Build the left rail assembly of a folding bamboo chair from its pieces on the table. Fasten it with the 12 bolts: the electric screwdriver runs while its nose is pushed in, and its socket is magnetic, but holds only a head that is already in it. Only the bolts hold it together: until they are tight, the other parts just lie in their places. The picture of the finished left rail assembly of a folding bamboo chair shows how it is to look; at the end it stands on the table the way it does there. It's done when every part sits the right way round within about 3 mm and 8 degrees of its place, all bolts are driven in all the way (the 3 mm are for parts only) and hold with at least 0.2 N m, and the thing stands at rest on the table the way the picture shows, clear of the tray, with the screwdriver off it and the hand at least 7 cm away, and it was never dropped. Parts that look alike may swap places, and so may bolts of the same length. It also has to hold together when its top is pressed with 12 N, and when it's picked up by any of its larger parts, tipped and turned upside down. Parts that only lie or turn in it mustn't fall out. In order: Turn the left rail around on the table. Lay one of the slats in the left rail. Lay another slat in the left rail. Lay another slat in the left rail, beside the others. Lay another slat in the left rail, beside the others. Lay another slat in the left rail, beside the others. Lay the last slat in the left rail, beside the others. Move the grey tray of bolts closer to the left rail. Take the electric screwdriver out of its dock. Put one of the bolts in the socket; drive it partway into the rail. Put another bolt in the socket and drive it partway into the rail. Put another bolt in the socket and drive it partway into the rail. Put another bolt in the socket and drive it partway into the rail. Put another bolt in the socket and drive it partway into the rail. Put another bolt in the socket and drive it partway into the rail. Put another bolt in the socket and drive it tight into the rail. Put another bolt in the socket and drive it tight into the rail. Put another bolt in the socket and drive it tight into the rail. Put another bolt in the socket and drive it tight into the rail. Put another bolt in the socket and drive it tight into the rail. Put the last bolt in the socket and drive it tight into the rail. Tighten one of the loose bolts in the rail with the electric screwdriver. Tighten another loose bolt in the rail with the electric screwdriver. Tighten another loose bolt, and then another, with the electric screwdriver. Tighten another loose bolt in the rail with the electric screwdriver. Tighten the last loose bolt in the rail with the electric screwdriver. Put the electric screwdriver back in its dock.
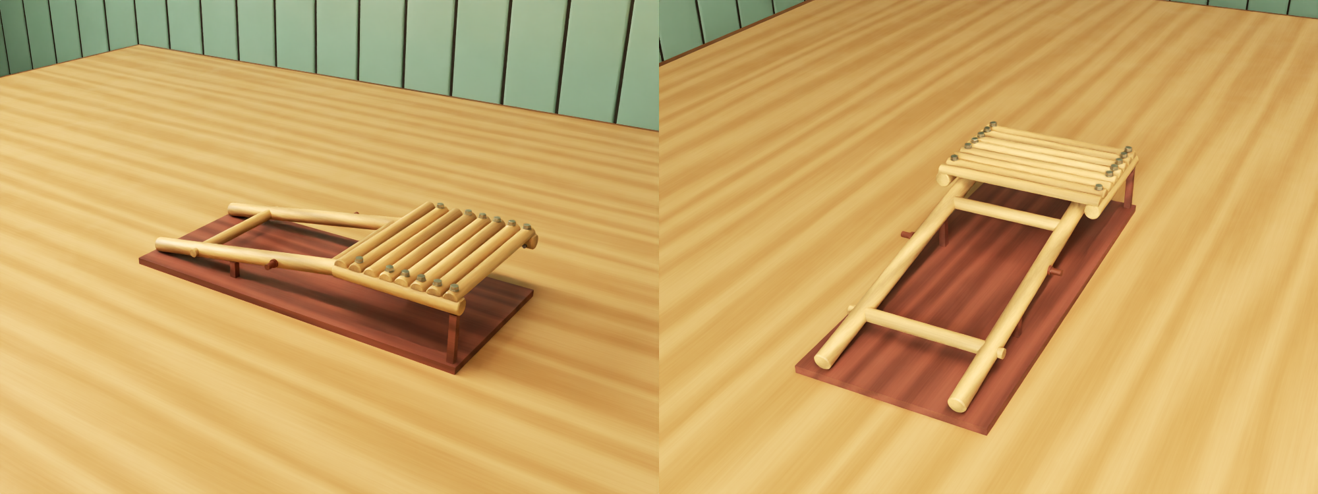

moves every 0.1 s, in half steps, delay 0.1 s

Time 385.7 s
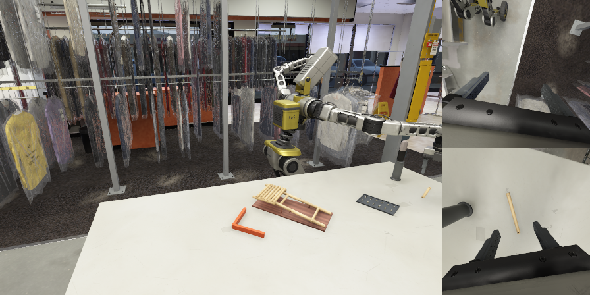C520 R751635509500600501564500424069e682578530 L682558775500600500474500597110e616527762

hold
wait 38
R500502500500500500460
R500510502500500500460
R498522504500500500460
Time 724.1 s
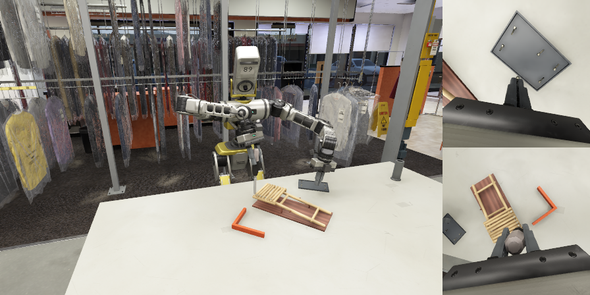C520 R539605484525592470422501437027e459550531 L617649517481598497596520521002e648598589

R500508498 L424480458510444534500
L422480456512444536500
R500508500 L420482456516446536500
L420482456520448536500
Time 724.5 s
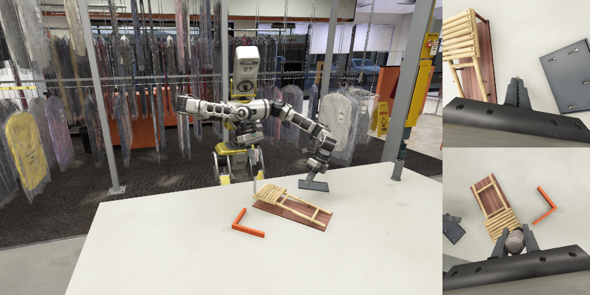C520 R538605484525592470422501437027e460550531 L600645508457590492570539560002e643601583

L420480458522450538500
L422480458526452538500
R500508500 L424478458528454540500
R500510500 L426478460530456540500
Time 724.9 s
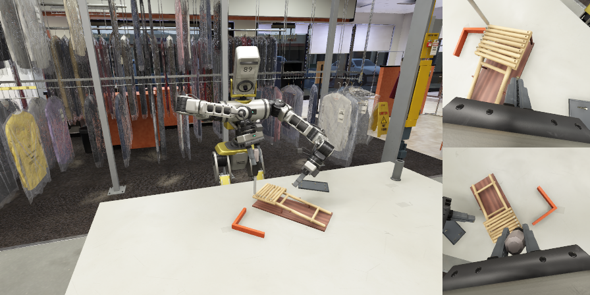C520 R539605484525592470422500437027e459550531 L582640498437576487529539587002e634605576

L428482462534458540500
L428492466536460540500
L432502472534466538500
L442510480530472534500
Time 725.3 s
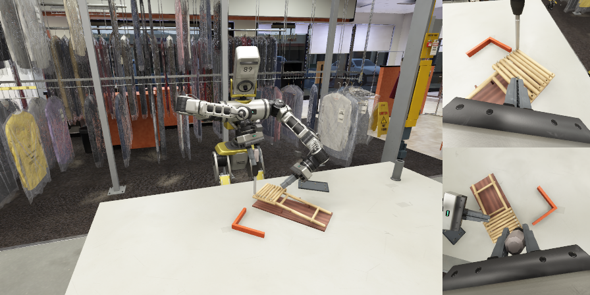C520 R539605484525592470422500437027e459550531 L566637490421558482491517598002e625609571

L454514488524480526500
L468516492512488514500
L482514496504496506500
L494512498
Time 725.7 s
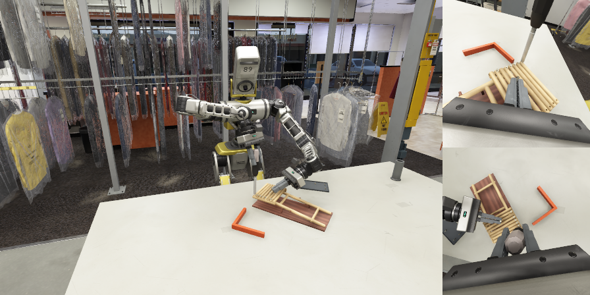C520 R539605484525592470422500437027e459551531 L557640488414547479476500597002e618614570

L498512498
L498510498500500498500
hold
hold
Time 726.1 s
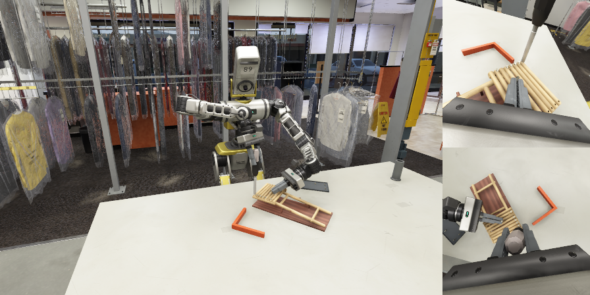C520 R539605484525592469422500437027e459551531 L556641488414546479476500597002e617614570

L500510500
hold
hold
hold
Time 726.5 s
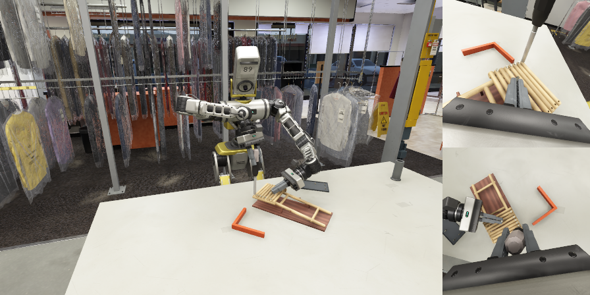C520 R539605484525592469422500437027e459551531 L556641488414546479476500597002e617614570

hold
hold
hold
hold
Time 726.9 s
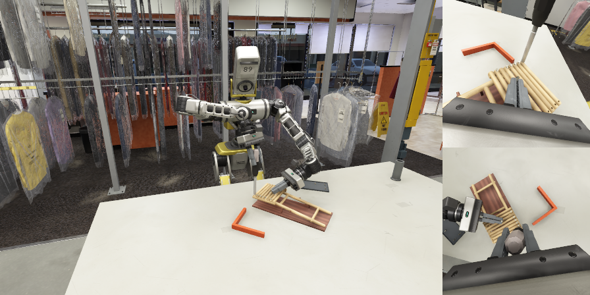C520 R539605484525592469422500437027e459551531 L556641488414546479476500597002e617614570

hold
hold
R502502498
R500498498
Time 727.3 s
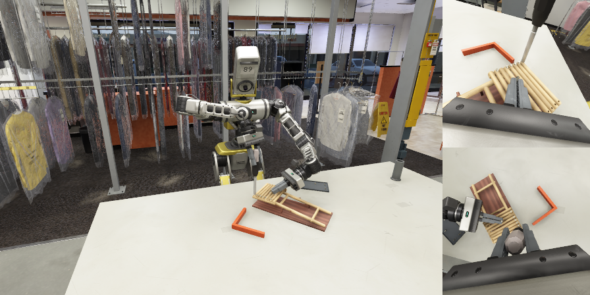C520 R539605484525592469422500437027e459551531 L556641488414546479476500597002e617614570

R500492498
R500480500
R502466500
R506456502 L504504500
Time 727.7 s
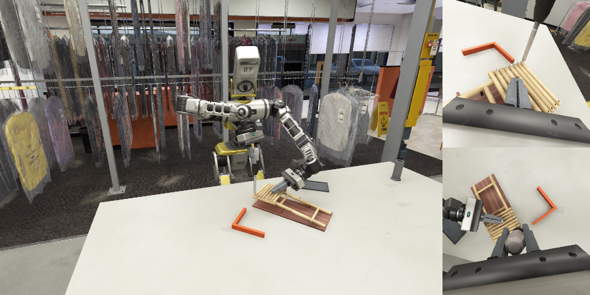C520 R539601484525592470422500437027e460549531 L556641488414546479476500597002e617614570

R512450506 L506496502
R528448516e524470506 L518488510500500504500
R546452528 L530476522498500510500
R562460540 L544478540496500518500
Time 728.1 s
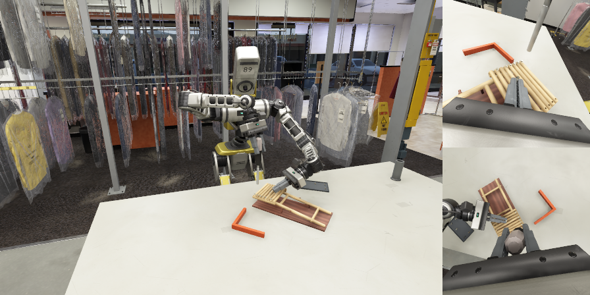C520 R543592486525592470422501437027e462545532 L559639489413545479476499597002e619614571

R574470548 L552482554494500524500
R578478552e562474502 L560486566492500528500
R580478552 L564484572492502528500
R576480550 L560484570494502524500
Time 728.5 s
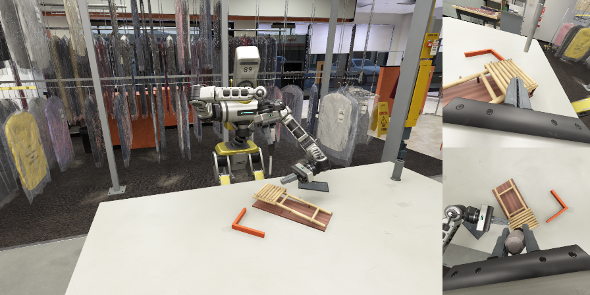C520 R561585499525592470422500437027e478538533 L573635504406525476476500597002e631622589

R572486544 L552484562496502520500
R566492540e558486512 L536486548498500514500
R560502540 L522488534498500508500
R550506536 L512492518
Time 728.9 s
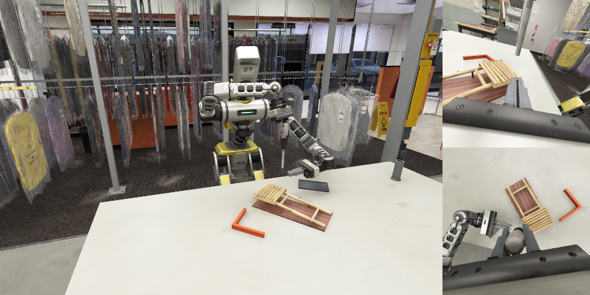C520 R576584509525592470422500437027e491536535 L582631515404514476475500597002e636624600

R540506528 L504498506500502502500
R530502520
R520500512
R510498506
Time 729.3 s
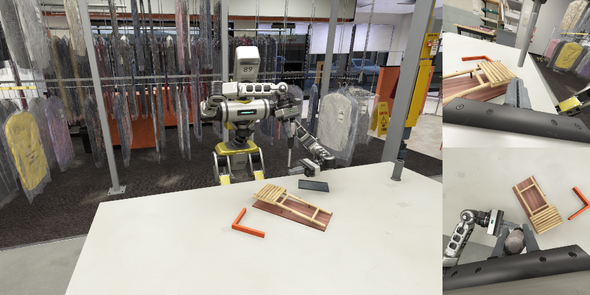C520 R584585513525592470422500437027e498536536 L582631516404513477476500597002e636624601

R504498502
hold
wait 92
R500502500
R500508500
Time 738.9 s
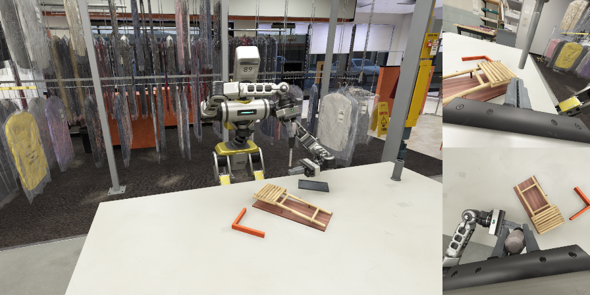C520 R584585514525592470422501437027e498536536 L582631516404513477476500597002e636624601

R500514500
R500518500
R500520502e500502498
R498516500
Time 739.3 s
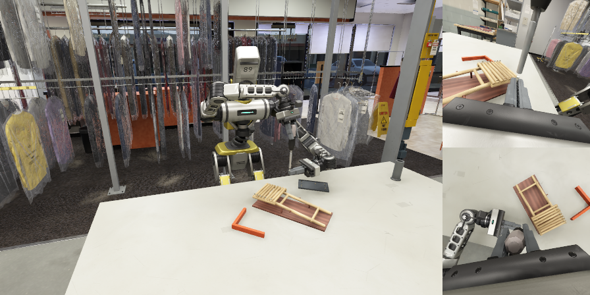C520 R584588513525592470422501437027e498537536 L582631516404513477476500597002e636624601

R498510500
R498508500
R500510500
R500512500
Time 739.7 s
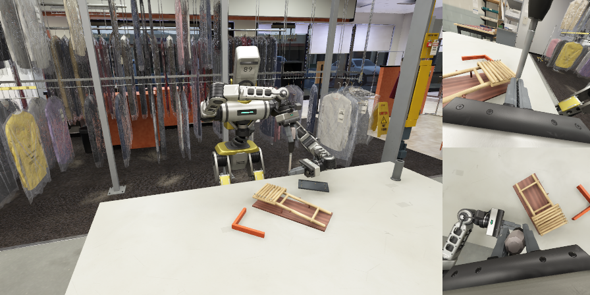C520 R584590513525592470422501437027e498538535 L582632516404514477476500597002e636624601

R500512500
R500512500
hold
hold
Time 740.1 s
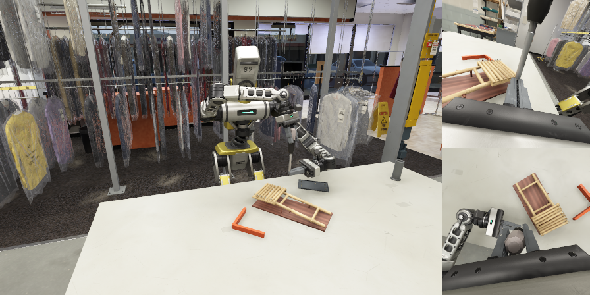C520 R584592513525592470422501437027e498538535 L582632516404514477476500597002e636624601

R500504502
R500498500
R500494500
R500494500
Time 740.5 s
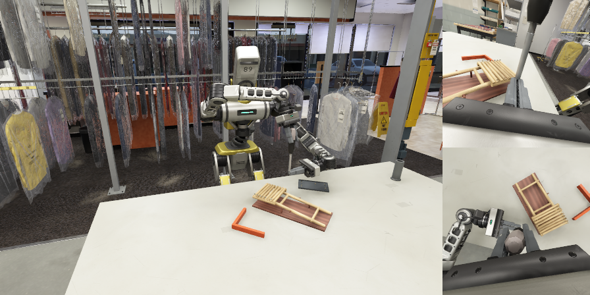C520 R584591513525592470422501437028e498538535 L582631516404514477476500597002e636624601

R500494500
hold
hold
hold
hold
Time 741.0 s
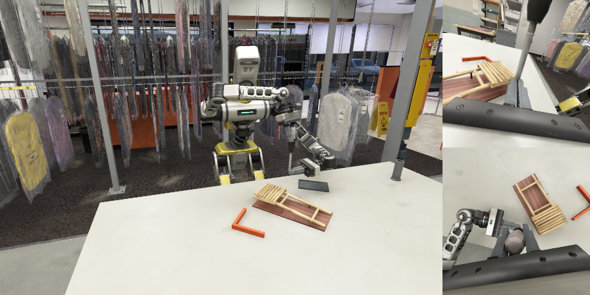C520 R584590513525592470422501437028e498538535 L582631516404513477476500597002e636624601

hold
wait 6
L500502500500500500514
L500502500500500500512
hold
